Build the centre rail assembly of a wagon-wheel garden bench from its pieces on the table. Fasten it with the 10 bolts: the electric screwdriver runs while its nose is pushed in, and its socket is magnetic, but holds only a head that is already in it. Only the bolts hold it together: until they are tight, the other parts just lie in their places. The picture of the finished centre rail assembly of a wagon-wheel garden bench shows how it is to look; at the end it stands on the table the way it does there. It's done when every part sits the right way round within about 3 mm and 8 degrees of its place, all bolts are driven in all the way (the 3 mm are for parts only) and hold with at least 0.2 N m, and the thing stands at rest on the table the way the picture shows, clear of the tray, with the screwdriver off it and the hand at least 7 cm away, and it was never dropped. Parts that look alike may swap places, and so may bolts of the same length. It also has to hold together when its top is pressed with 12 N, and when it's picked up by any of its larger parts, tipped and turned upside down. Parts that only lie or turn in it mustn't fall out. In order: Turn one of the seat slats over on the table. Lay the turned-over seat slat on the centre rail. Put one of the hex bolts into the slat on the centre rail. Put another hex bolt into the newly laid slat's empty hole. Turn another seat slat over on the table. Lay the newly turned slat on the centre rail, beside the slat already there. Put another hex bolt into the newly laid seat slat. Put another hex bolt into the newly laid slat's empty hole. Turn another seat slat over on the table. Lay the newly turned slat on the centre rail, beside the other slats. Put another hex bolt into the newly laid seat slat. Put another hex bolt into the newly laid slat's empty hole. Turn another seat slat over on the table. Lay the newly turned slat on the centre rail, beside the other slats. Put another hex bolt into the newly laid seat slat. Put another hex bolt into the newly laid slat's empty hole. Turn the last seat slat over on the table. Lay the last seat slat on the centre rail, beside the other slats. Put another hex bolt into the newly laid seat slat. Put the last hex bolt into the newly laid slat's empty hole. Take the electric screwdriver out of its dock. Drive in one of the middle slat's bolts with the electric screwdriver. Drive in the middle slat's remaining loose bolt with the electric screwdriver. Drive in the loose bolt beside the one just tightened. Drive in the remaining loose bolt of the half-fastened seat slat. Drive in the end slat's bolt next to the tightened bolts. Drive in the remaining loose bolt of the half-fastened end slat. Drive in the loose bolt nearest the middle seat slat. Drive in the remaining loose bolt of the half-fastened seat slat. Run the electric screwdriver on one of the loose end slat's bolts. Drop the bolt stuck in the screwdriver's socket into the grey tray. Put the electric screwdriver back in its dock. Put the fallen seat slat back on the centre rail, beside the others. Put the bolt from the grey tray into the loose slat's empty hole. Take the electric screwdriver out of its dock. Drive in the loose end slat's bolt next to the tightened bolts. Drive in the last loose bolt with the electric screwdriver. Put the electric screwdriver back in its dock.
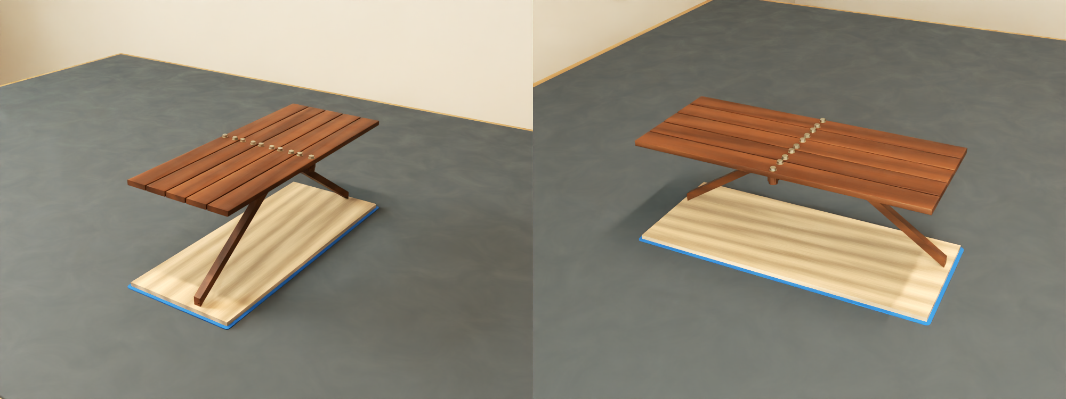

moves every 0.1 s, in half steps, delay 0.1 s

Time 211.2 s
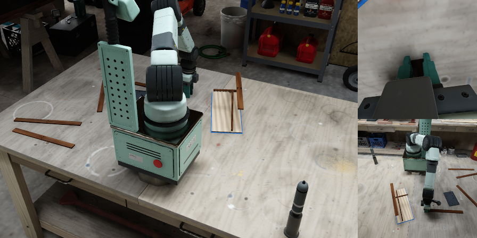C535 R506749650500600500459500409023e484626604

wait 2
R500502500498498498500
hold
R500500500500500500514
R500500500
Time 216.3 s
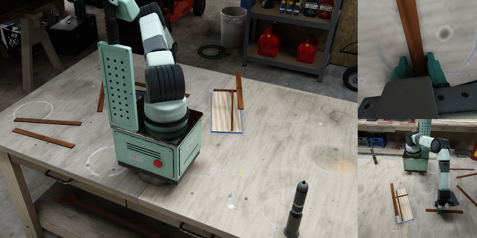C535 R483749661500600500460500408037e468633605

R500506498
R500506500
R500506500
R500500500
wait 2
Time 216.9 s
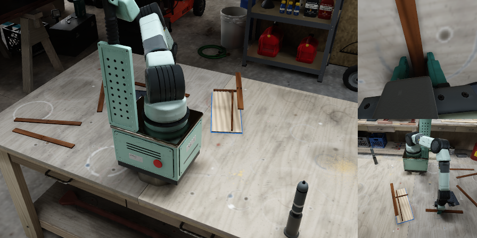C535 R483750661500600500460500409037e468633605

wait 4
R500496500
R500494500500500500463
hold
hold
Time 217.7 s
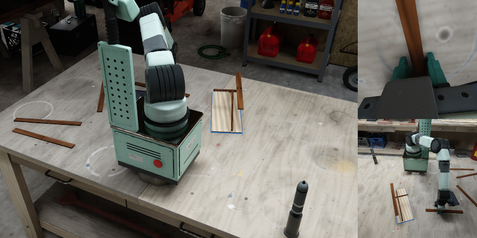C535 R483749661500600500460500409034e468633605

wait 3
R500498500
R500494502
R500490502
R500482500
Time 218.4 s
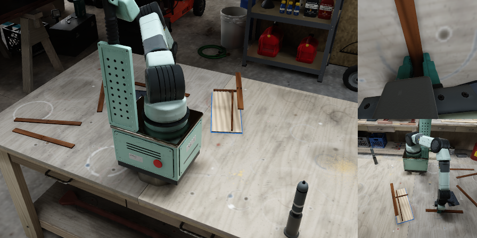C535 R483749661500600500460500409023e468632605

R500476498
R500474500
R500478500
hold
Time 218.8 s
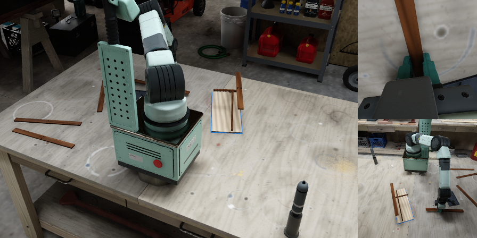C535 R483744661500600500460500409023e468628603

R498496500
hold
hold
hold
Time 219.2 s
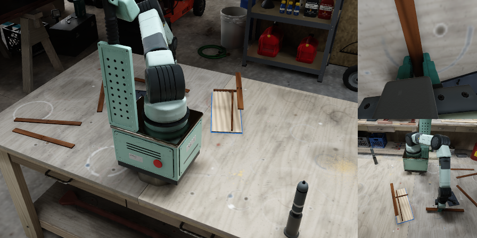C535 R483743661500600500460500409023e468628603

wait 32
R502494500
R502488498
R505472495500494500500
R509454492502486500500
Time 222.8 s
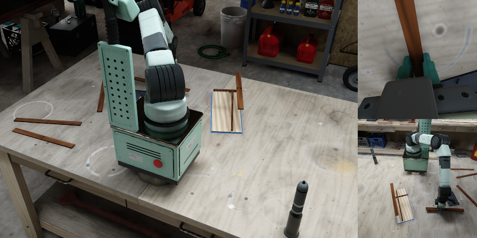C535 R483741660500600500460500408023e468627603

R516434489502472498500
R524420485504458497500
R533412481504446497500
R542414475506440499500
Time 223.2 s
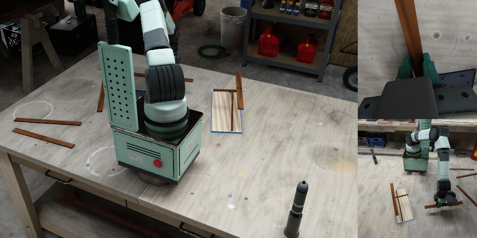C535 R487727658501600502482502402023e470615599

R553420471506438499500
R561430468504440497500
R571438466504438497500
R579448464505438497500
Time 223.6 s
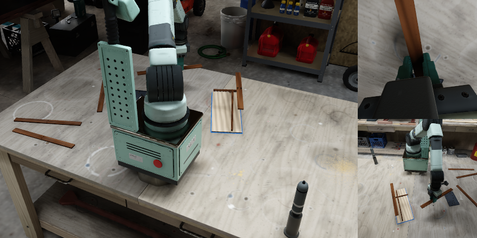C535 R498711652500600506526506404023e480599590

R584458461505438497500
R586468459504438497500
R591480455503438495500
R591492454501438496500
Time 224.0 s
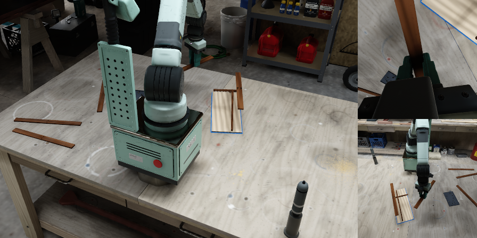C535 R515703644499600510566508425023e495590581

R594500451499438494500
R596504450498438492500
R593512453498440492500
R587522456498442492500
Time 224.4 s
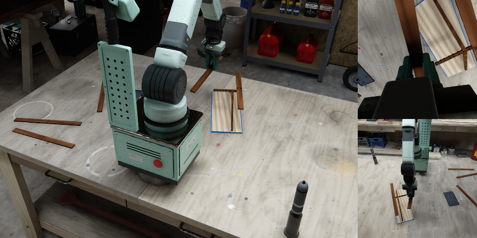C535 R535703634499600509592505461023e510588575

R568532464498452492500
R549538472501464494500
R529536482501478496500
R513530491
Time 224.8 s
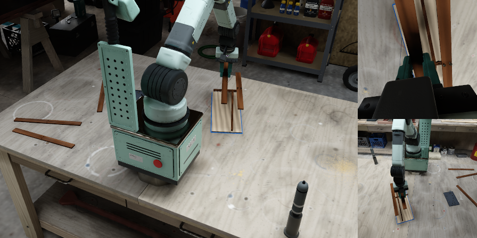C535 R548710627501600509600500491023e522591572

R502518500
hold
hold
R500500500
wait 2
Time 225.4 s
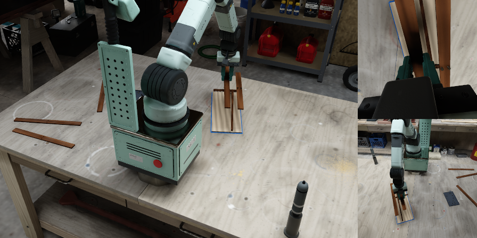C535 R549713626501600509600499493023e524593573

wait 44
R502502502
R506506501
R515512501
R523516502
R527518503
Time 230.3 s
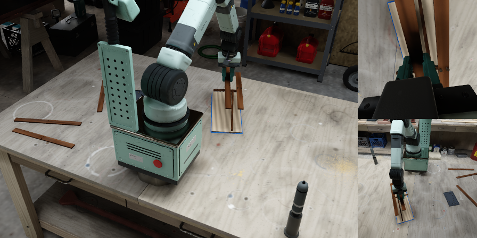C535 R550714627501600509600499493023e525594573

R529516504
R521512504
R515508501
hold
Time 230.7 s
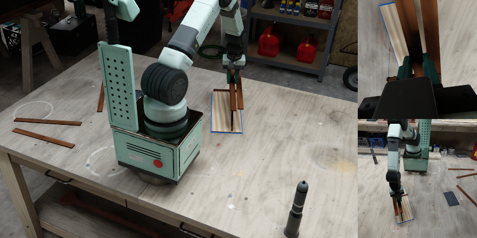C535 R556718628501600509600500493023e529598575

R502502500
hold
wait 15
R502500500498500500500
R504500499
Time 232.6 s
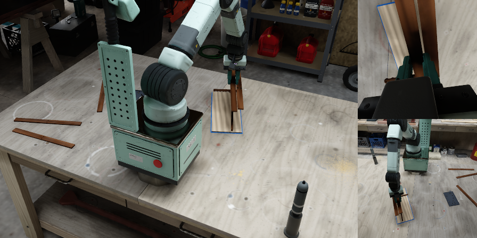C535 R556718627501600509600499493023e529599575

R504500499498502500500
hold
hold
hold
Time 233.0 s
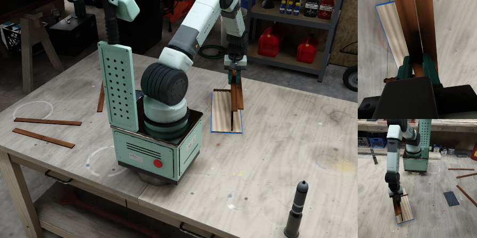C535 R557718627501600508600500492023e529599575

R500502500
R500504500
hold
R500502502
R500500500
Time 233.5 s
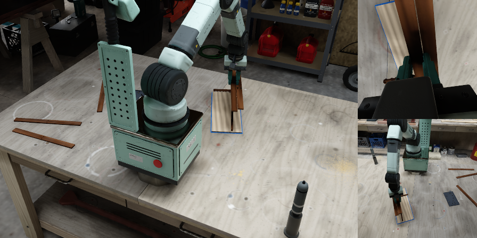C535 R557719627501600508600500492023e529599575

hold
hold
hold
hold
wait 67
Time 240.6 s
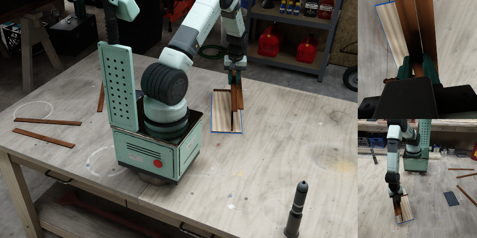C535 R557719627501600508600500492023e529599575

hold
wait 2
R500500500500500500515
R500500502500500500508
hold
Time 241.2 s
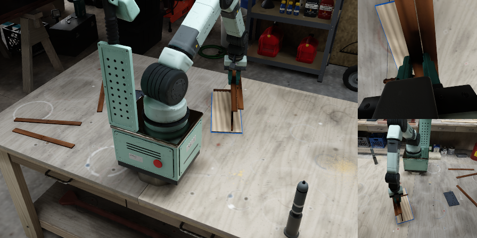C535 R557719627501600508600500492024e529599575

R500500500
hold
R500494500
R498486500
